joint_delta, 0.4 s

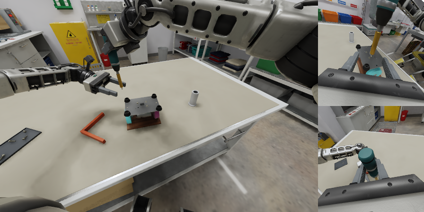R joints 107 -5 -85 71 -86 39 12, 472 266 325, 29 81 -50, 94 -34 0, 30. L joints 94 65 -111 72 -5 81 -105, 471 278 167, 0 -97 -25, -100 0 0, 68. Torso joints 300. Base. Head 13 42. Camera 122 19 420, 73 17 -67, 22 -98 0

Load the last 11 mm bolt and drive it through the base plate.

R500567481601465480555490 L521526498568466456525527 B500500500 E500500
